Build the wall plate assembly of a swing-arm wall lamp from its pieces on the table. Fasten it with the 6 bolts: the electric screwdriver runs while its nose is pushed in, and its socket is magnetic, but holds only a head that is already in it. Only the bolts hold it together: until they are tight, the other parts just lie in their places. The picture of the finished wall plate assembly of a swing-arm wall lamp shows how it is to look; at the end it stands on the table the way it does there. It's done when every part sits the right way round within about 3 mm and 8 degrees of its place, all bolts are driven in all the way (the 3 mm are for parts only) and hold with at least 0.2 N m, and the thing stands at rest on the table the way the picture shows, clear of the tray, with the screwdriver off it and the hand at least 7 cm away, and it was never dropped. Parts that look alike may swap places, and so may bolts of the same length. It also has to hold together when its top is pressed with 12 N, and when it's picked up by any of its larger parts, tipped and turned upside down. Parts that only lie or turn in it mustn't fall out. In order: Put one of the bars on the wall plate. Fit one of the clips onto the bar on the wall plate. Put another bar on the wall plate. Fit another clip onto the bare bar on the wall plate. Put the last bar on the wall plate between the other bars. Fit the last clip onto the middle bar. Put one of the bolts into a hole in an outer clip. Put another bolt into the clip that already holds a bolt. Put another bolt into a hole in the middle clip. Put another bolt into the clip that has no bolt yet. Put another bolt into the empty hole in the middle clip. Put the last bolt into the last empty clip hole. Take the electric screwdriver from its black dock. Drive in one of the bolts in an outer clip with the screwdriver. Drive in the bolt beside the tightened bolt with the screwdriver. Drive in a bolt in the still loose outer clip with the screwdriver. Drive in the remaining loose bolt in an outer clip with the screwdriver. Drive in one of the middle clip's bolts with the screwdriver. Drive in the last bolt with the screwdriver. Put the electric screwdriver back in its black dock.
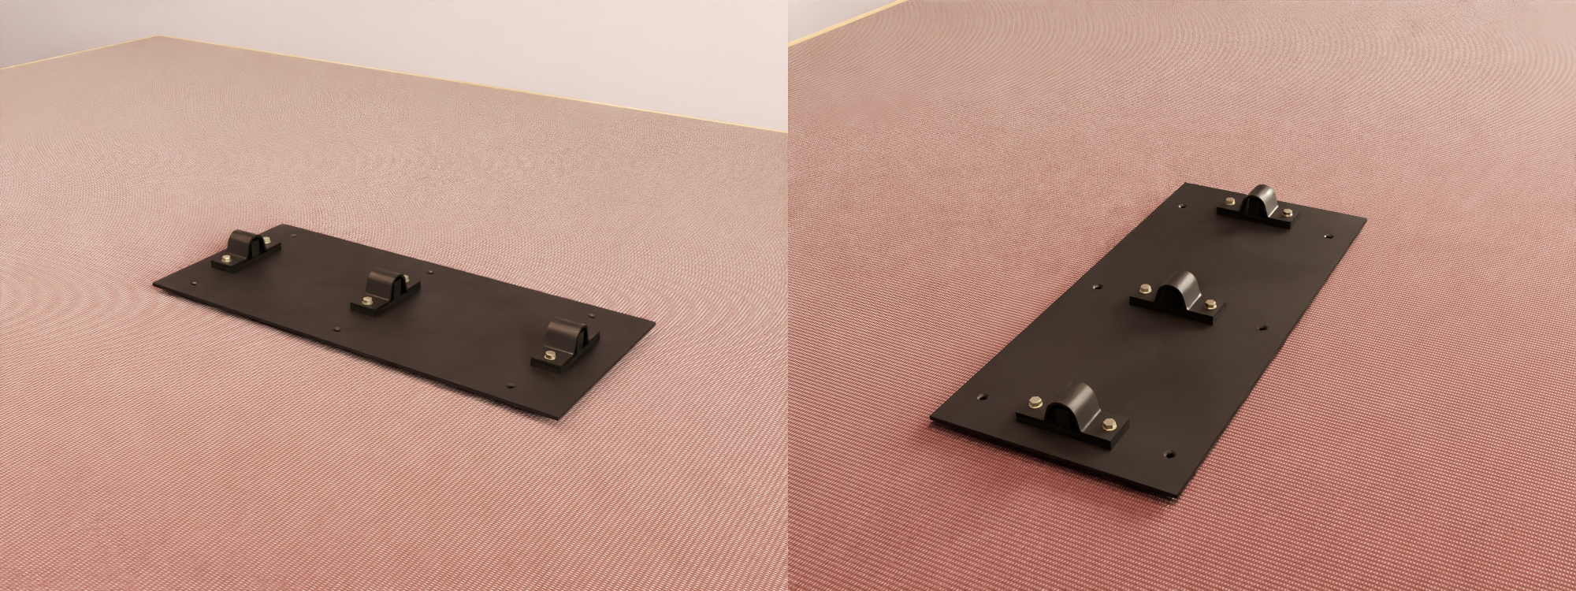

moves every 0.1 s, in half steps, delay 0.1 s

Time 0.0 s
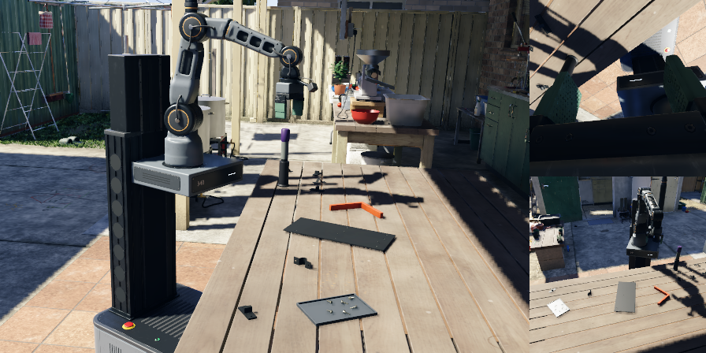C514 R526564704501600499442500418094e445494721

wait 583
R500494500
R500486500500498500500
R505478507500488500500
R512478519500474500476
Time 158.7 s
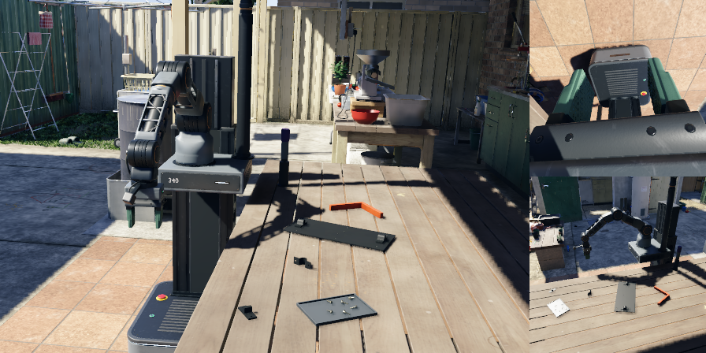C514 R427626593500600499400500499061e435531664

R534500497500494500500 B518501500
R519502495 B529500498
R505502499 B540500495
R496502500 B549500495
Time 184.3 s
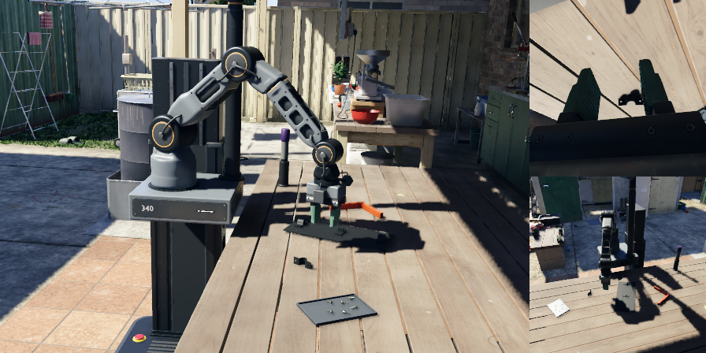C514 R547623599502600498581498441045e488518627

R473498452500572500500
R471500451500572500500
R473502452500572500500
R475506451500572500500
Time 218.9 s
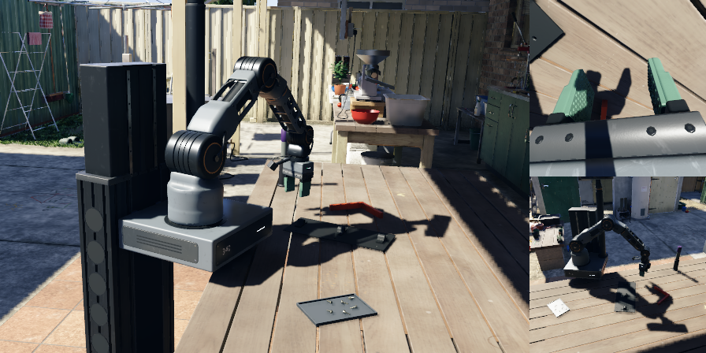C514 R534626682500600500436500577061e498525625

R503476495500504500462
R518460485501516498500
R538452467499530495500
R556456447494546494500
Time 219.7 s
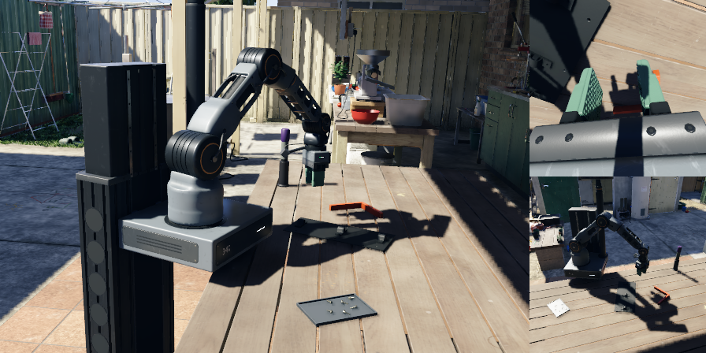C514 R549614668502600495473505596036e501518616

R563486412487556499500
R559488410487554499500
R554492407485554498500
R551494405486554496500
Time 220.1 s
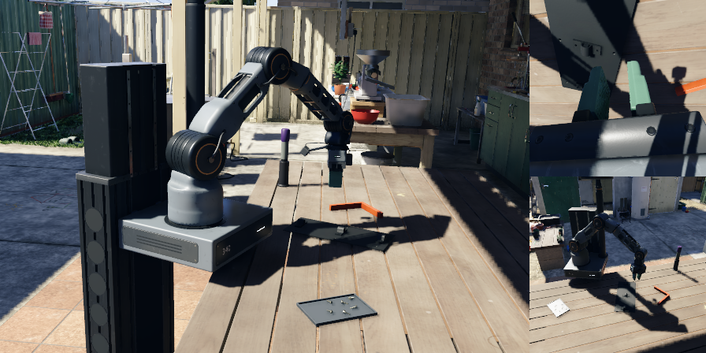C514 R562610649499599486513514598023e507518609

R549496404486554496500
R544494401485552498500
R538494399482552499500
R531494395482552499500
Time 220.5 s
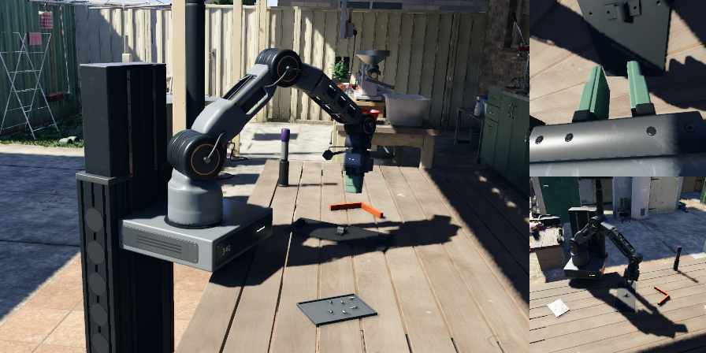C514 R573609628493597478550522583023e513519602

R525496394483554497500
R519498391483554497500
R515498391480552498500
R509498389479552500500
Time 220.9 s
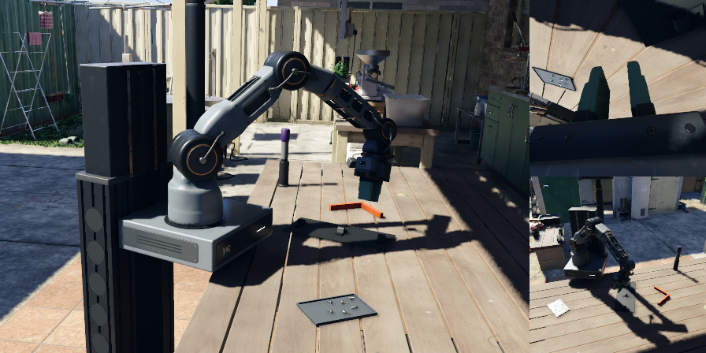C514 R579608606484594471579530554023e518519593

R503498388479554500500
R496498391478554499500
R492500394477552500500
R490504394476552502500
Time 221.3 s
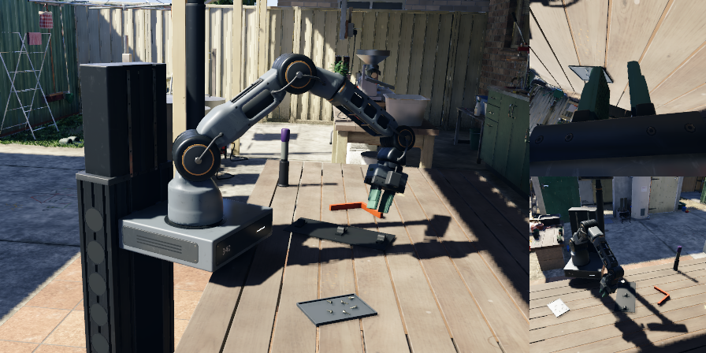C514 R580608582472590466593534515023e522521584

R486506392476554502500
R480504391473554503500
R475504393473552503500
R468506396472552505500
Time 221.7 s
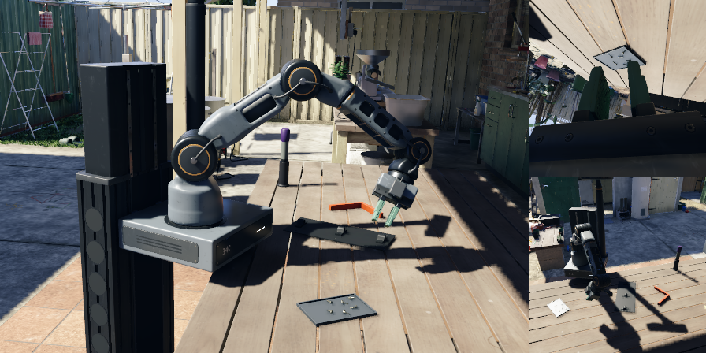C514 R577609559457583465590534472023e526524574

R462508399469552505500
R457512403468550507500
R453516406465552508500
R448520407464552509500
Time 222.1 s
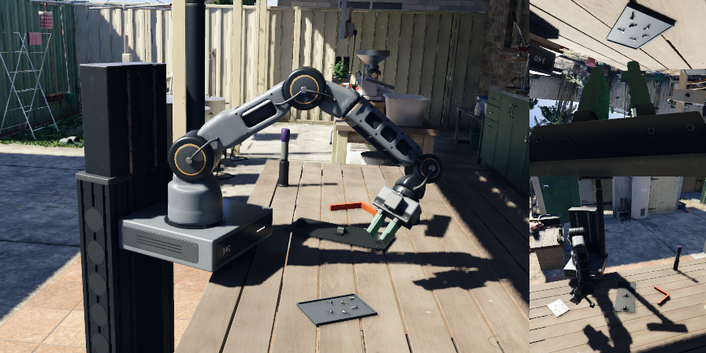C514 R569611537441574468570526434023e528528563

R445526412462550513500
R446532422461548515500
R455536439464540514500
R472532465475524511500
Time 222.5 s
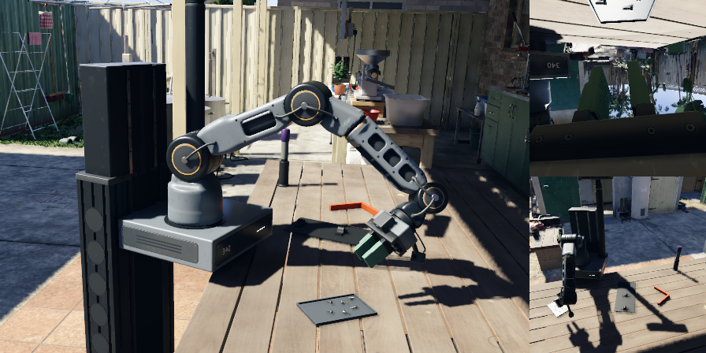C514 R558616519425561475538509408023e530536551

R486524485487510506500
R496512495496504502500
hold
hold
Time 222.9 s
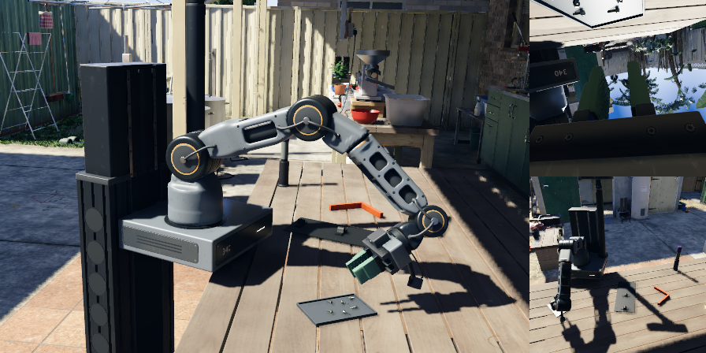C514 R554621514419554478526499403023e532543547

hold
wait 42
R500498500
R500492500
R499492502
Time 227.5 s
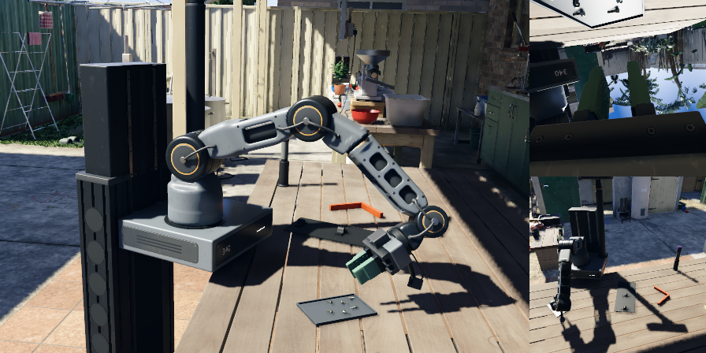C514 R554621513419554478526499403023e532543547

R498510503
R498534503
R498562503
R497572505
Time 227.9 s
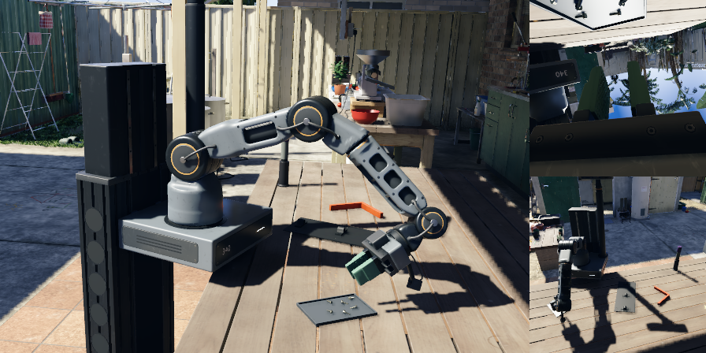C514 R553623514419554478526499403023e532544547

R498554503
R500526500
hold
hold
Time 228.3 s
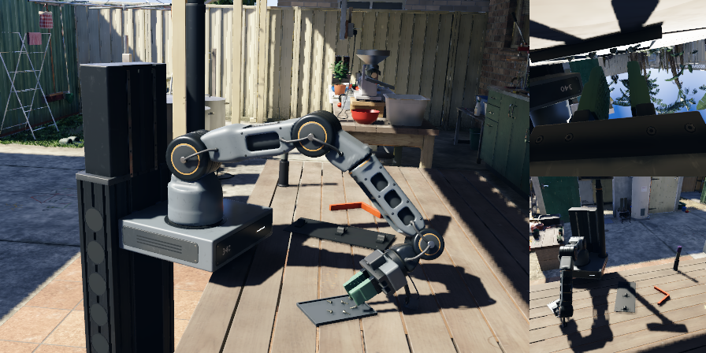C514 R553634515419554478526500403023e534551547

hold
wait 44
R500502500500498500491
R503512499
R505518499499498502500
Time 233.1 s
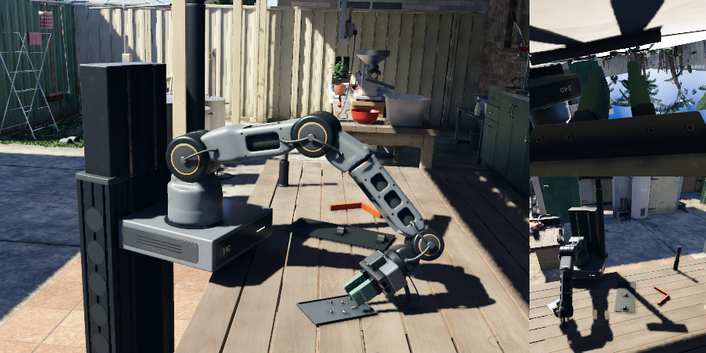C514 R553635514419554477527499404023e534551547

R504518498
R503514499500498500500
R500510500
R500508500
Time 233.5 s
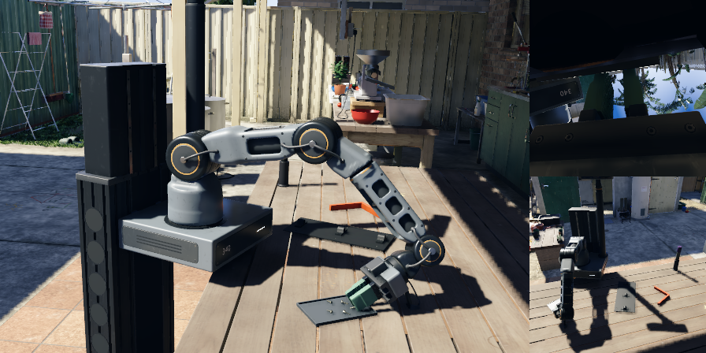C514 R554638514419553476528499404014e535555547

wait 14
R498508499501500498485
hold
hold
hold
hold
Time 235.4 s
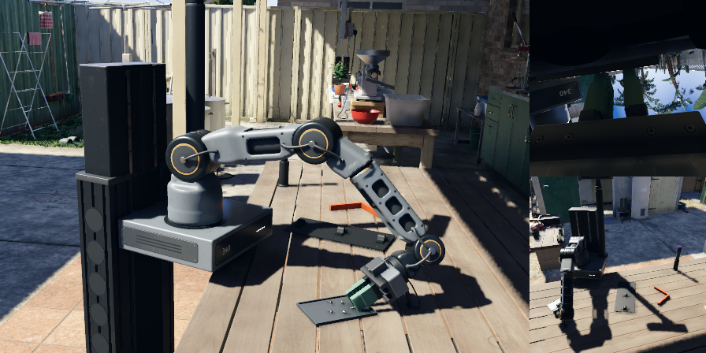C514 R554638514419554477528500404014e535555547

hold
R500508500498500499500
hold
hold
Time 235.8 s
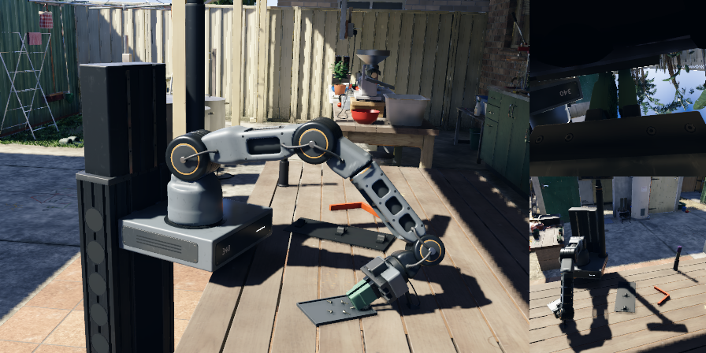C514 R554638514419553476528499404006e535555547

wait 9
R498500499
R499488502501500498500
R503462511506496494500
R509442528511490485500
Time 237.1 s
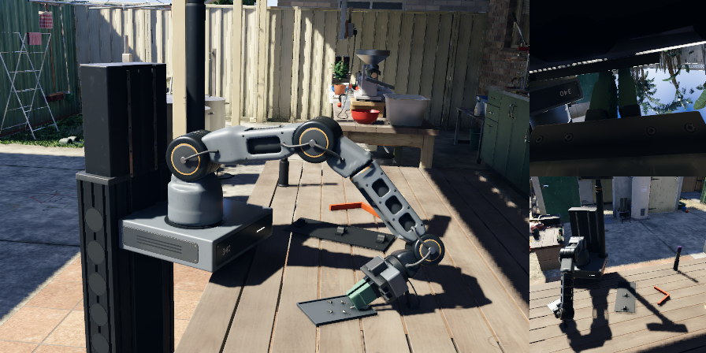C514 R554637514419554476528499404006e535554547

R521440556518484478500
R529450577522482474500
R536460593524480470500
R539470597524480470500
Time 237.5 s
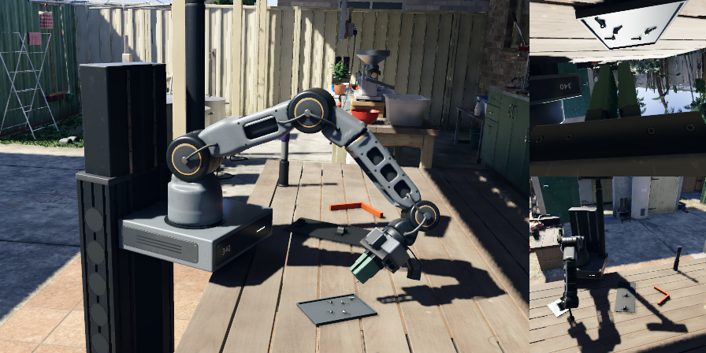C514 R558626525430567475538505408006e531537554

R538478601526480471500
R539484604526480471500
R537486603524480470500
R537490603524482470500
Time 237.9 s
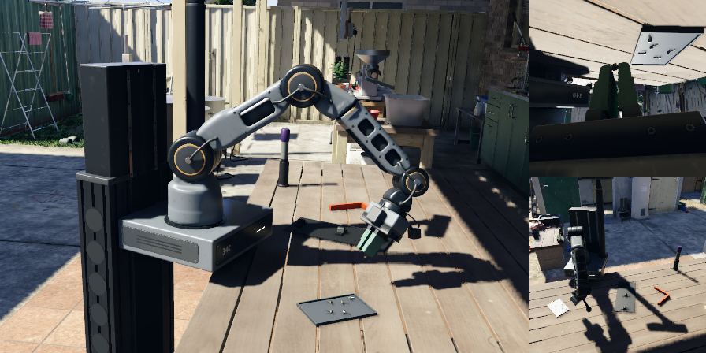C514 R566620546450584480554512416006e526525564

R538492605524482470500
R538492605524480470500
R537494607524478470500
R536498609526480471500
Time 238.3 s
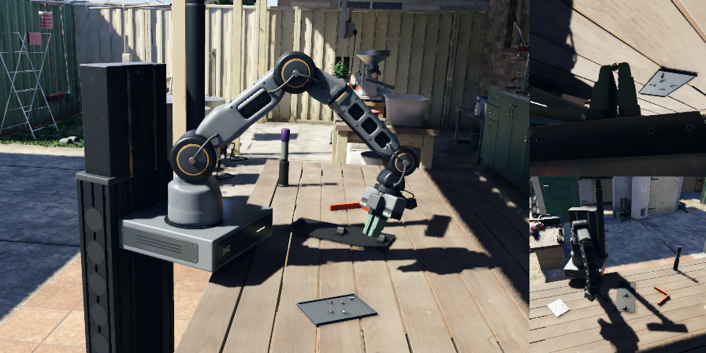C514 R574618569472595489568512427006e521519573

R538504610527480469500
R539510608528478468500
R539520604526478467500
R536530597526478467500
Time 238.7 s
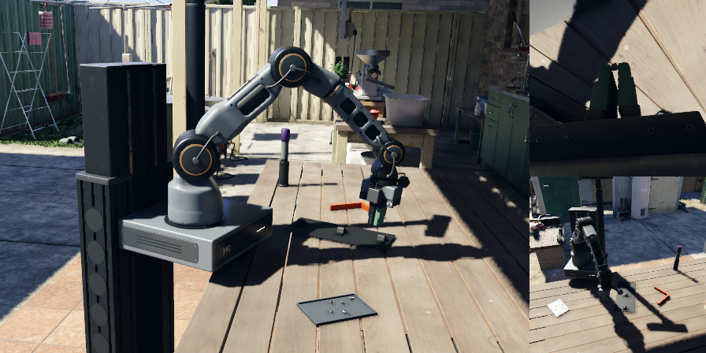C514 R581618592494600505580508441006e518516580

R527548576523480472500
R518556552518486478500
R509546524510492487500
R503526506
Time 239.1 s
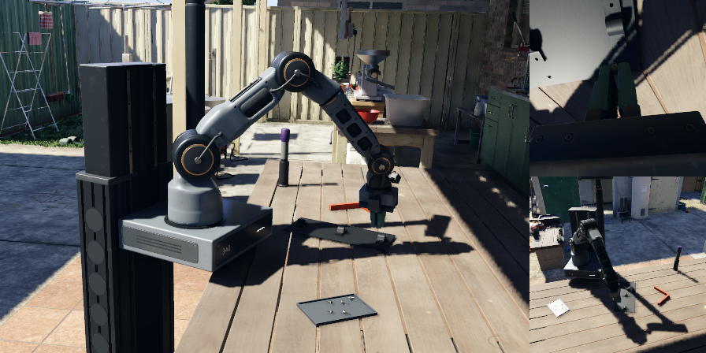C514 R587627608512597521588499453006e521520585

R501510498503500499500
hold
hold
hold
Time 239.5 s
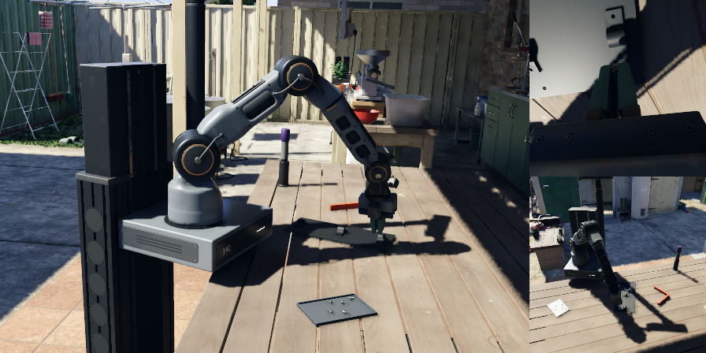C514 R588630609514596523589498455006e523522585

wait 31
R500504500
R504516498
R505526496501500503500
R505528496
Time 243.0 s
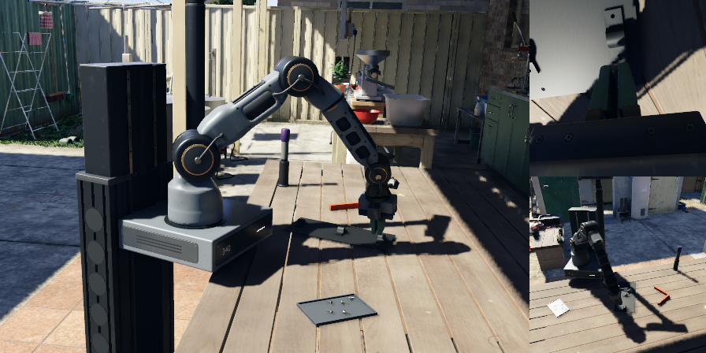C514 R588632609514596523589498454006e523523585

R503524499
R502516501
R500510500
hold
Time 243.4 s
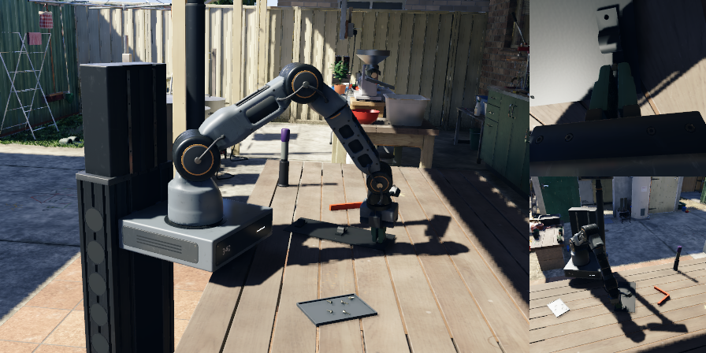C514 R589637609512596523589500454006e526526585

hold
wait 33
R499500502
hold
hold
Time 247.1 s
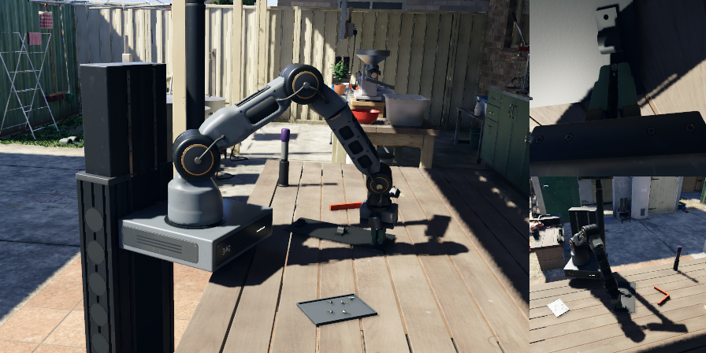C514 R588637609513596523589500454006e526527585

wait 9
R500502500
R500506500
R500510500
R500510500
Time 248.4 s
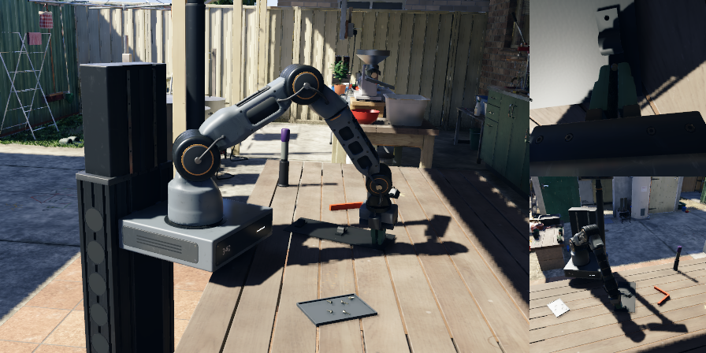C514 R588638609513596523589500454006e526527585

hold
hold
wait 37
R500498500500498500514
R500498500500498500510
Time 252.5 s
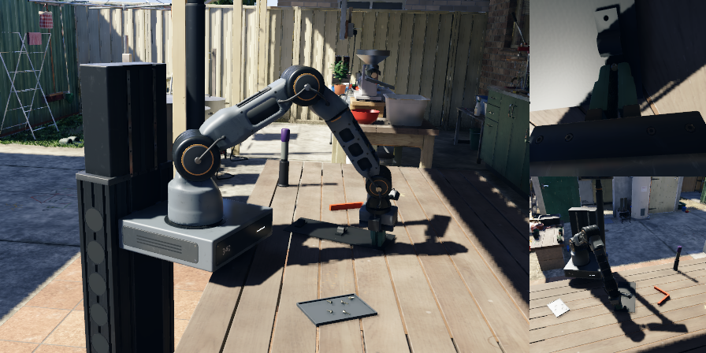C514 R588639609513596523589499454006e527528585

hold
hold
hold
hold
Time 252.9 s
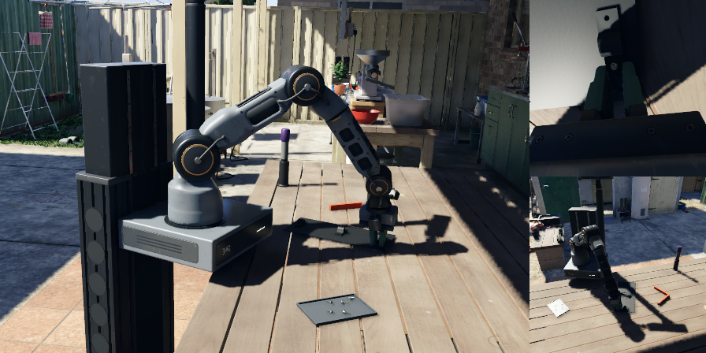C514 R588639609512596524589499455016e527528585

hold
R500496500
R500488500500500500508
R498470496499504502500
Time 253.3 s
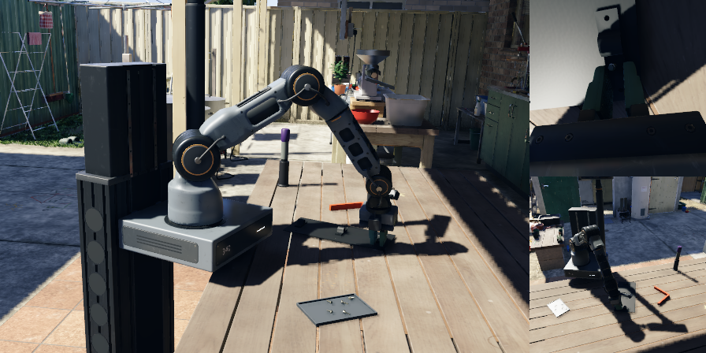C514 R588639609512596524589500455016e527528585

R493452492499506506500
R481444466498522520500
R465446433498540536500
R456454409498550543500
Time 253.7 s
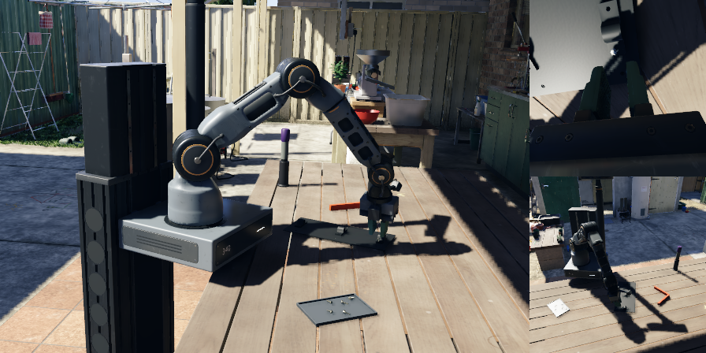C514 R587630606508597522586504449024e523522583

R452464403497550545500
R451476402497548545500
R450484404496548542500
R450488399496546542500
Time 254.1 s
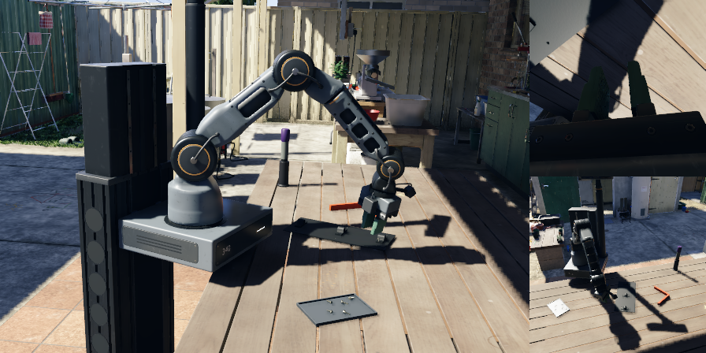C514 R577622586486597522558526422024e521518574

R453488398496544542500
R452492396496546542500
R451498397497546540500
R450502399497544540500
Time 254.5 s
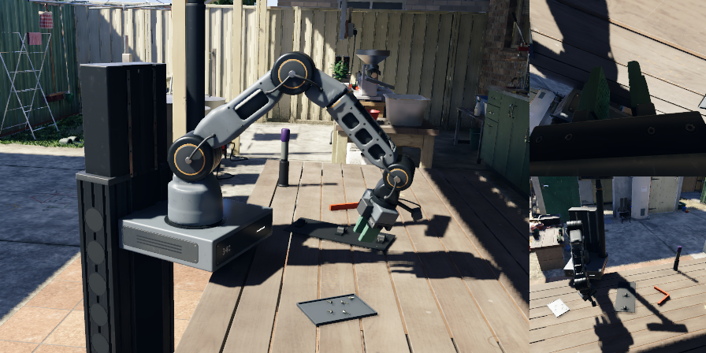C514 R567620565466590528519535408024e521519562

R451504402497544540500
R452506403496544539500
R455508402496544539500
R457512403497544540500
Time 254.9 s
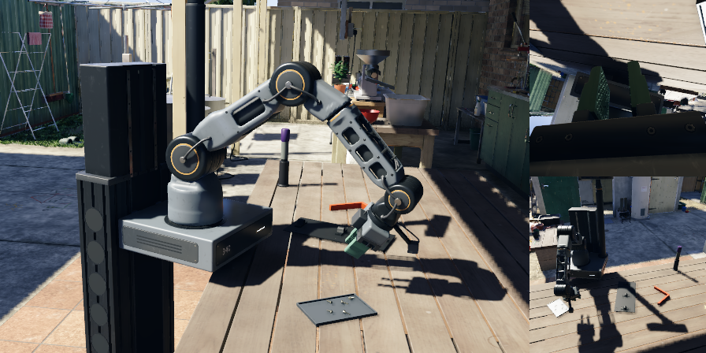C514 R557620544453579540478533408024e521525548

R456516405497544540500
R452522407497544540500
R453528410496546542500
R460542421496544539500
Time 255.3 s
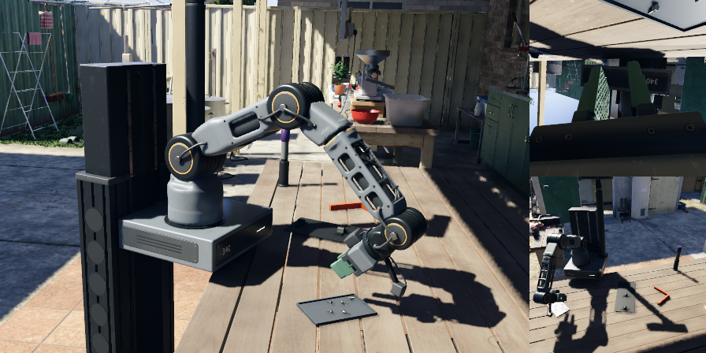C514 R547624524448565555441520421024e521536532

R471558439496540535500
R485552466499526522500
R494532487499510509500
R500512500
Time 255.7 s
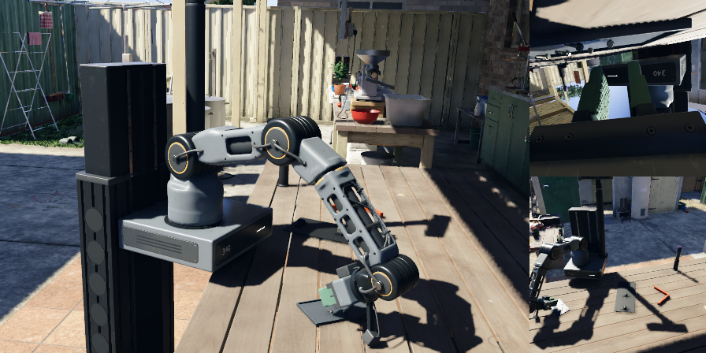C514 R540634510451554569419501441024e518552520

hold
hold
R500500500
hold
hold
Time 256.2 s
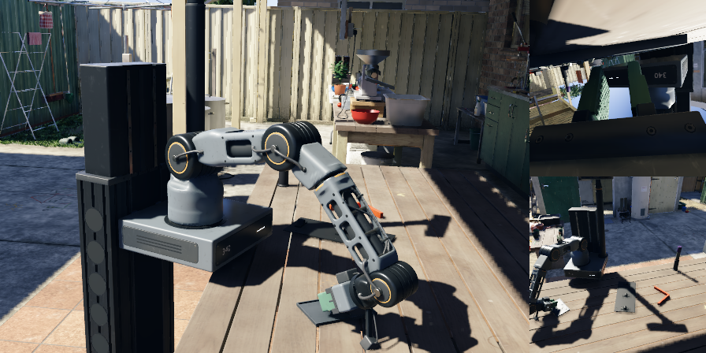C514 R540635510451554568419500441024e519553520

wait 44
R502506501500500500491
R504516505
R503520506500502500500
R501516503
